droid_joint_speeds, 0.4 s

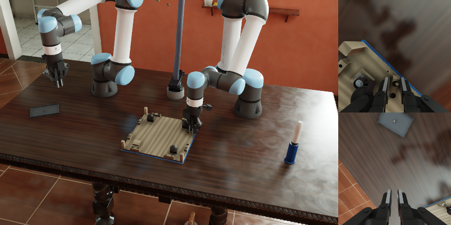R joints -23 -14 113 99 90 -83, 465 -449 276, 0 0 -100, -87 50 0, 11. L joints 19 1 139 141 89 -29, 351 173 43, -1 0 -100, 74 67 -1, 20. Camera 1724 401 1075, -80 -20 -56, -25 97 1

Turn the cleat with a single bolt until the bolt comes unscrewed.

[0.00, 0.00, 0.00, 0.00, 0.00, 0.00, 0.87, 0.00, 0.01, -0.02, -0.03, 0.01, 0.43, 0.77]
